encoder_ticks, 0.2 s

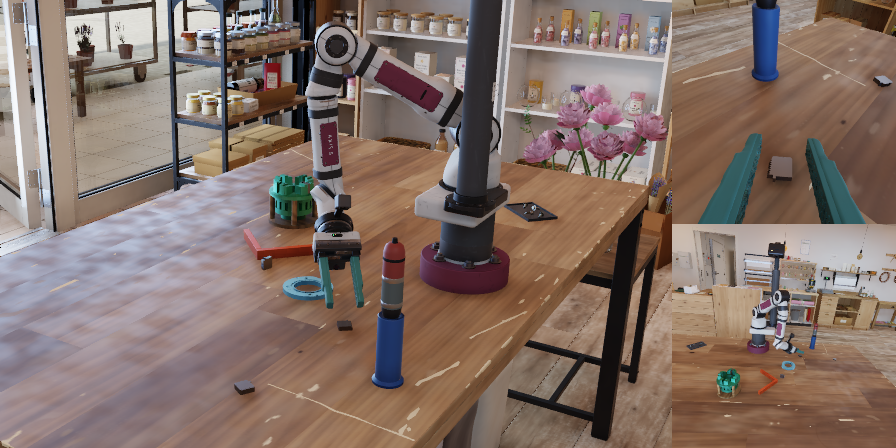R joints -34 54 131 68 73 -26, 87 314 48, -55 69 -47, 78 62 0, 39. Camera -580 1514 665, 47 -82 -33, -86 -51 3
1666,2661,3543,2817,2874,1749,39

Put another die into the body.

1666,2669,3539,2819,2874,1744,39
